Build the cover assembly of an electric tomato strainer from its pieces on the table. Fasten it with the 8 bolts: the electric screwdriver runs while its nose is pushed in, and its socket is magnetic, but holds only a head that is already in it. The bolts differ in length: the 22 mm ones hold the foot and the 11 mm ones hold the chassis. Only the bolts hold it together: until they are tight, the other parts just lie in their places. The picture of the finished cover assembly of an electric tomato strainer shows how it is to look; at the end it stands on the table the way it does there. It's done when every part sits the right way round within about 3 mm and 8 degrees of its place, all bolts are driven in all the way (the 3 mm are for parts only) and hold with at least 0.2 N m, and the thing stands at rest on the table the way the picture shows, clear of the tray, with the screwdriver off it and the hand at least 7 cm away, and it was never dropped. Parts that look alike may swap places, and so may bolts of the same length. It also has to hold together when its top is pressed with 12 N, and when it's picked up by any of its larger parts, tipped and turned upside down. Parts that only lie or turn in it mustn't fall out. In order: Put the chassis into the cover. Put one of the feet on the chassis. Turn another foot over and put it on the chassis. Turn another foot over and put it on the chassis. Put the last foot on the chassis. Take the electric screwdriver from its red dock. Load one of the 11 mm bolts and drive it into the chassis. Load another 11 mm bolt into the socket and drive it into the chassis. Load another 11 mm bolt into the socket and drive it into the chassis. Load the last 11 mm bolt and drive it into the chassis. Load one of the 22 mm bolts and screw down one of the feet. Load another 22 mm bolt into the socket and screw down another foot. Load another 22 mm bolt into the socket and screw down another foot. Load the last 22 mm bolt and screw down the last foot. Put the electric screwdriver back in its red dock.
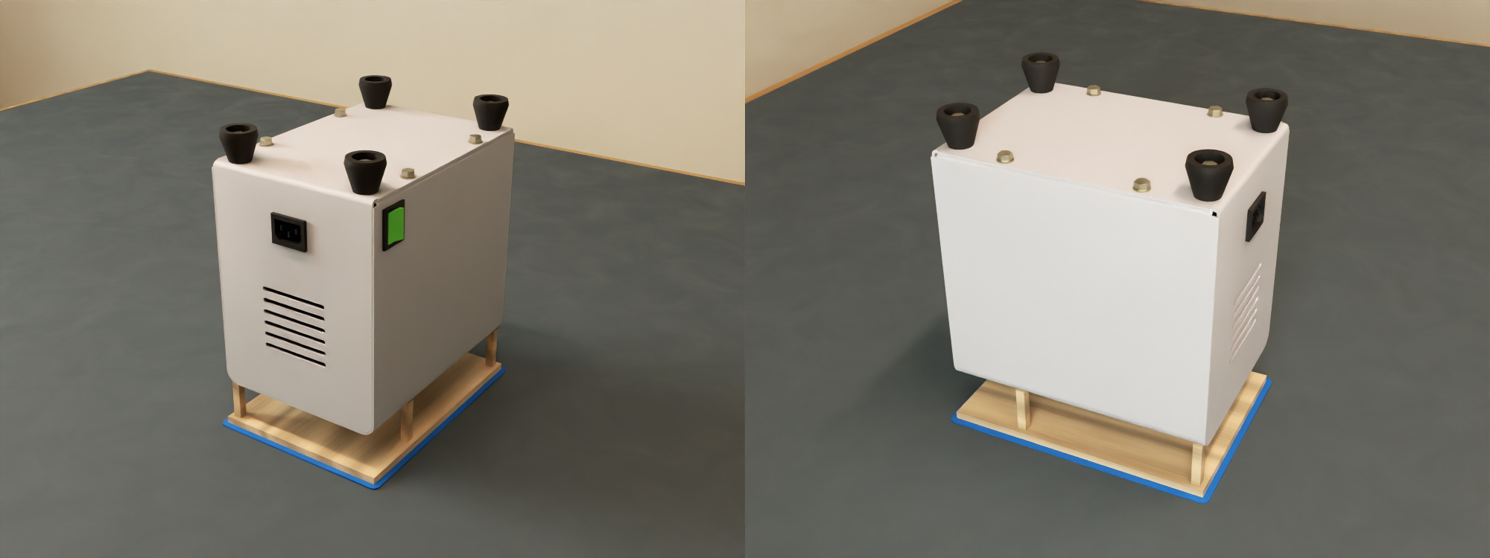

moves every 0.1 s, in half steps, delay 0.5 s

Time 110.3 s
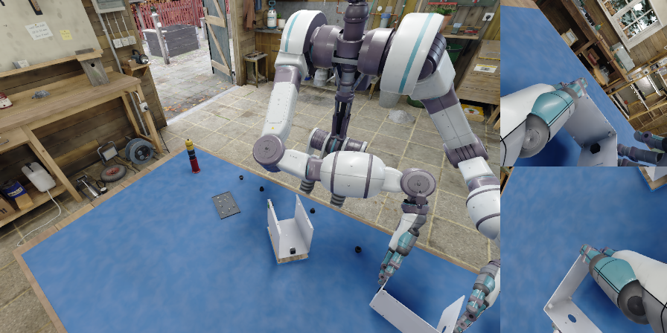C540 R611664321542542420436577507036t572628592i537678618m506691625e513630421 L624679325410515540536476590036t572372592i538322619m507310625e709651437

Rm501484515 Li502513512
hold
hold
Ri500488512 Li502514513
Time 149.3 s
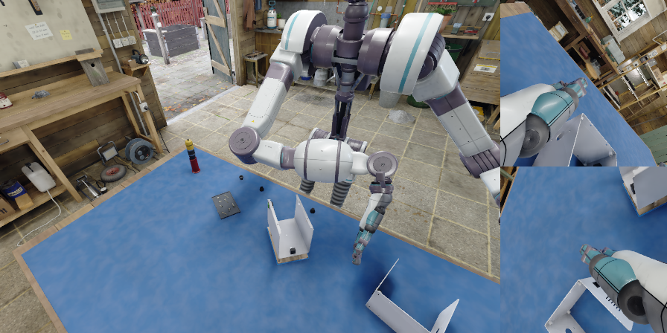C540 R592657338544536418439579501035t572628592i538677620m506689626e486625433 L642673308414513550546478586035t572372592i538323619m507310626e710644413

hold
hold
hold
B498501500
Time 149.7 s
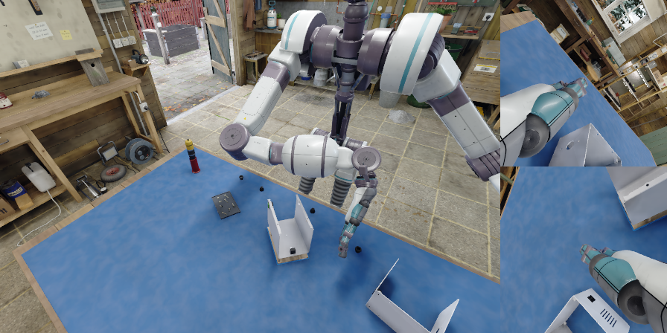C540 R586657342544535418439579501035t572628592i538677620m506689626e482625435 L648672304414513550546478586035t572372592i538323619m507310626e710643410

B488504500
B474509499
B463513499
B460513499
B467511500
B482506500
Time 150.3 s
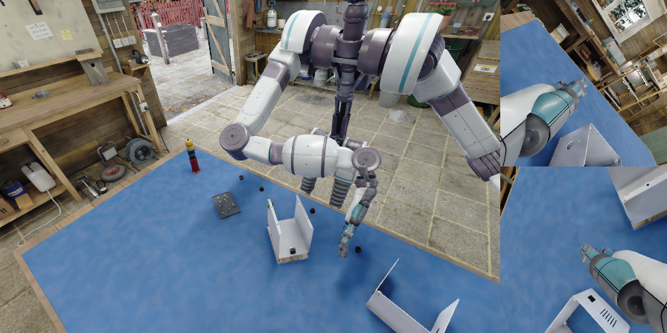C540 R587657342544535418439579501035t572628592i538677620m506689626e484625436 L648672304414513550546478586035t572372592i538323619m507310626e712643411

hold
hold
hold
hold
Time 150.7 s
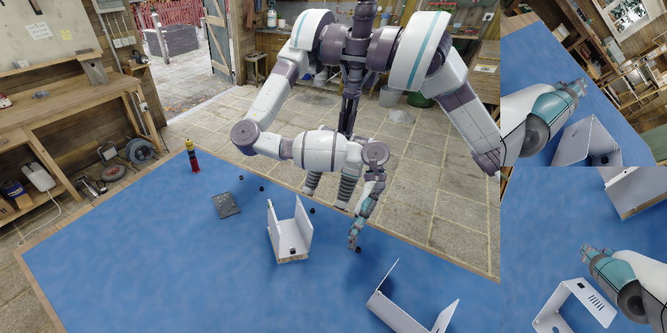C540 R601656352544535417438579501035t572628592i538677620m506689626e497625446 L662672313414513550547478586035t572372592i538323619m507310626e725643420

hold
hold
hold
hold
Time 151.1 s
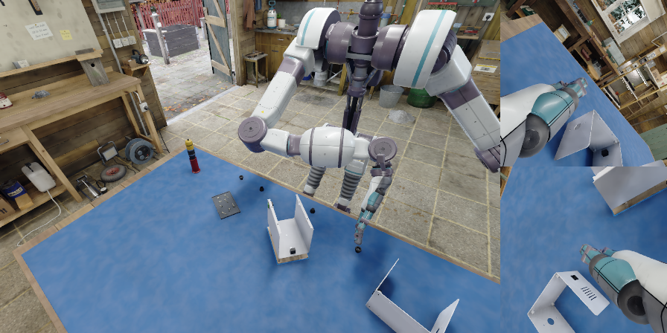C540 R601657352544535417439579501035t572628592i538677620m506689626e498625446 L662672314414513550546478586035t572372592i538323619m507310626e726643421

hold
hold
hold
hold
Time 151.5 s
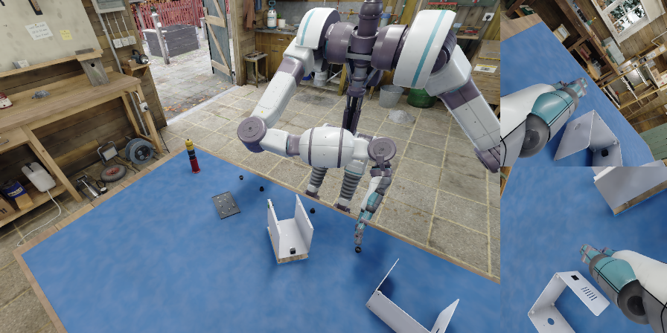C540 R603656353544535417439579501035t572628592i538677620m506689626e498625446 L664672315414513550547478586035t572372592i538323619m507310626e726643421

hold
hold
hold
hold
